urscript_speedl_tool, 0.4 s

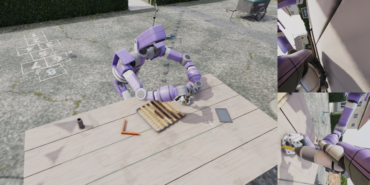R 428 892 1047, 80 60 8, -7 -4 100, 0, tips 72 92 78, 21 34 81, 4 36 71, -12 43 47. L 389 1058 1077, -13 45 -88, 99 0 -15, 0, tips 18 -41 106, 19 -54 107, 7 -45 63, -10 -43 56. Base. Camera 1063, -1 64 76, 100 1 0

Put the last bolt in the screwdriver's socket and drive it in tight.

speedl(in_tool([-0.007, -0.001, -0.005, 0.00, 0.00, 0.00]), a=5) # right
rq_move(255) # right
set_thumb([0.000, 0.000, 0.000]) # right
set_index([0.000, 0.000, 0.000]) # right
set_middle([0.000, 0.000, 0.000]) # right
set_ring([0.000, 0.000, 0.000]) # right
speedl(in_tool([0.000, 0.000, 0.000, 0.00, 0.00, 0.00]), a=5) # left
rq_move(255) # left
set_thumb([0.000, 0.000, 0.000]) # left
set_index([0.000, 0.000, 0.000]) # left
set_middle([0.000, 0.000, 0.000]) # left
set_ring([0.000, 0.000, 0.000]) # left
set_base([0.000, 0.000, 0.000])
